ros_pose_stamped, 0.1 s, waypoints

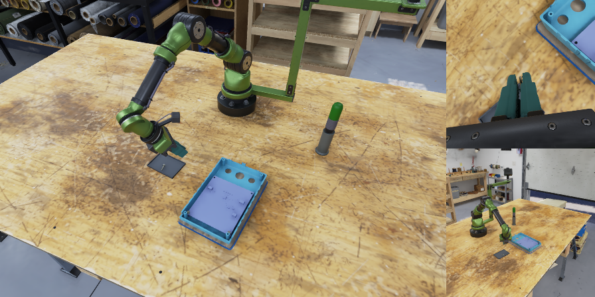R 403 -55 840, -42 37 -83, 67 74 0, 9. Camera 924 304 1481, -65 -26 -72, -36 93 -2
pose: {position: {x: 0.4031, y: -0.0547, z: 0.8402}, orientation: {x: -0.343, y: -0.893, z: -0.104, w: 0.273}}
gripper: {position: 0.0085}

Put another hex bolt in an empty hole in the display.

pose: {position: {x: 0.4083, y: -0.0075, z: 0.8450}, orientation: {x: -0.373, y: -0.921, z: -0.045, w: 0.101}}
gripper: {position: 0.0151}
